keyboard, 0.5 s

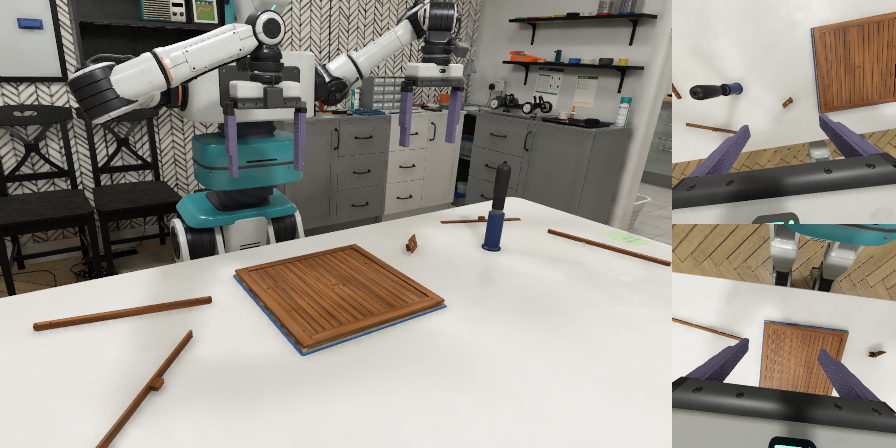R -132 222 908, 0 100 0, 86 0 51, 128. L 219 182 1063, 0 100 -1, -86 0 -51, 128. Base. Camera 457, 1 35 94, 100 -3 0

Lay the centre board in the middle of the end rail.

R> d1 L> w1 B 101 0 -0.1
